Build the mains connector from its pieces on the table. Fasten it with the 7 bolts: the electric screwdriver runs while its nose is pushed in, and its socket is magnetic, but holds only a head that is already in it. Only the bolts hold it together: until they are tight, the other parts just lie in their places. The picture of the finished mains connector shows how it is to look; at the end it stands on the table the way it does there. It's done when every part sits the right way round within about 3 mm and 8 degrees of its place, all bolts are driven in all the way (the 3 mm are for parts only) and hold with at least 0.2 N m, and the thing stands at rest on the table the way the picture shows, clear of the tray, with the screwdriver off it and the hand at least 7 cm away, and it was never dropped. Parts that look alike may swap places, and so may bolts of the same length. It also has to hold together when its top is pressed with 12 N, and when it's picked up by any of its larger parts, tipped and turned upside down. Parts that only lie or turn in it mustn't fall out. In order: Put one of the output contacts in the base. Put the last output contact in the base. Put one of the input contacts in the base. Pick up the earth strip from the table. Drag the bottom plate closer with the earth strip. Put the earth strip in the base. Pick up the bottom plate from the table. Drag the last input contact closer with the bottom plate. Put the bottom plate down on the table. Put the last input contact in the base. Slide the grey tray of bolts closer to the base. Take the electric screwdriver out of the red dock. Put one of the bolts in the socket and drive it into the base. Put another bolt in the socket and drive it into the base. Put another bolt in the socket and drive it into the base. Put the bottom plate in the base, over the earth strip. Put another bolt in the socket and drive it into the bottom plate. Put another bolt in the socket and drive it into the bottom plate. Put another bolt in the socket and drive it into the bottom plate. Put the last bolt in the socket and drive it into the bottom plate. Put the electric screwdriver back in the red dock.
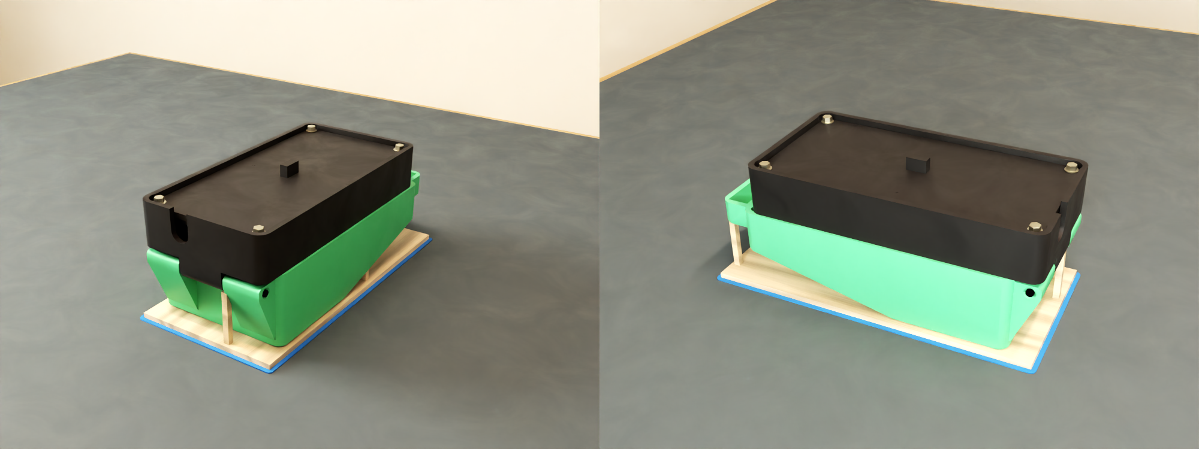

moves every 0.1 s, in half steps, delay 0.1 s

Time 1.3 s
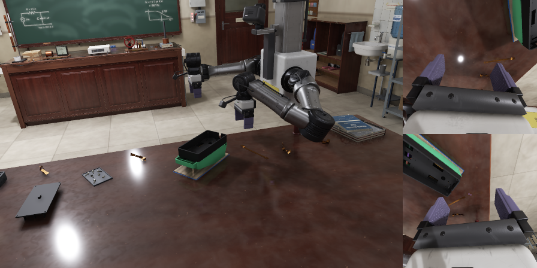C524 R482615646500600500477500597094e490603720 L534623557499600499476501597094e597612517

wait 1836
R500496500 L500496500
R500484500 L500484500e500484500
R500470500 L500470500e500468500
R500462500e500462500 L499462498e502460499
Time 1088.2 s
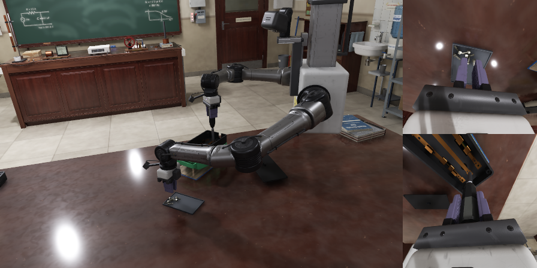C524 R502637619501600500462500593029e540600691 L454679521499600499548502588014e527623487

hold
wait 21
R500512500 L504502495500504500500
R500510500 L506504494501512497500
R500504500 L510506490504520495500
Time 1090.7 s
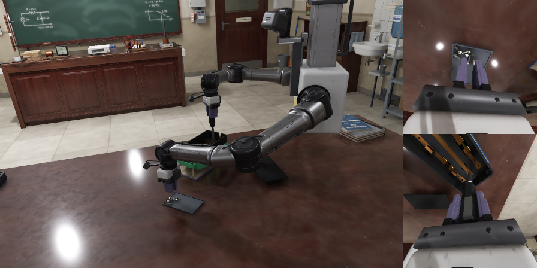C524 R502637619501600500462500593029e540600691 L454679521499600499550502587014e528623487

R502496499 L514506488506528494500
R502488499 L515506482506534494500
R499484498 L515508482506536494500
R499470498 L515508482506536494500e507494487
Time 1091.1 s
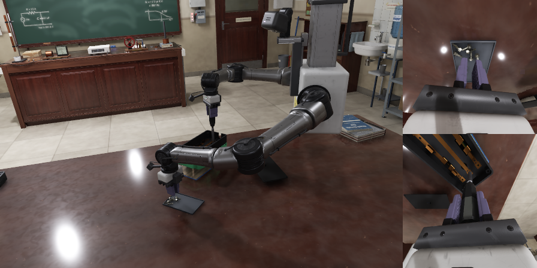C524 R502635619500600500462500593029e540599691 L457681517504600503570495572014e529623484

R499458498e501472497 L515508485506536494500
R500450500 L513510486506532494500
R501446502 L513518490504524495500
R501454502 L510524494503516496500
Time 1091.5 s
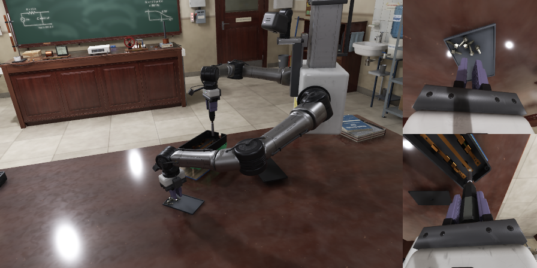C524 R502627619500600500462500593029e540595690 L460683515509599505583490555014e530623482

R498466501 L506522499
R497482499 L502514499
R499492498 L500506500
hold
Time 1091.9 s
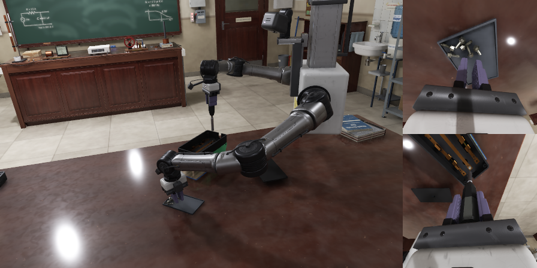C524 R502621619500600500462500593029e540591690 L461686514510599505585488551014e531625483

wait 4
L500502500
L498504501
L498508501
L498510501
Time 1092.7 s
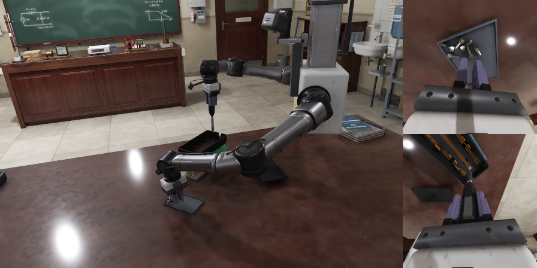C524 R502621619500600500462500593029e540591689 L461687514510599505585488551014e531625483

L500512500
L501510502
L501508502
L501508502
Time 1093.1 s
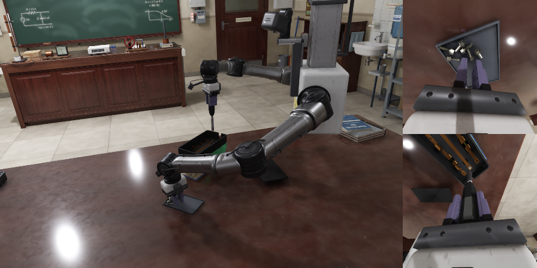C524 R502621619500600500462500593029e540591689 L461689514511599505585488551014e531626483

hold
hold
hold
hold
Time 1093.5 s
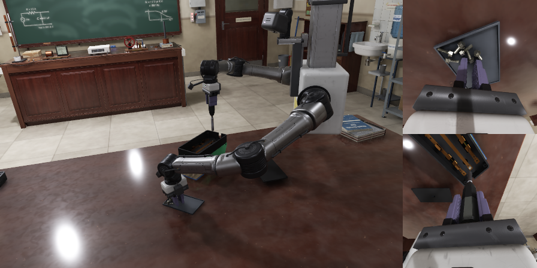C524 R502621619500600500462500593029e540591689 L461690515510599505585488551014e531626483

hold
L500500500500500500497
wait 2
L500500500500500500497
hold
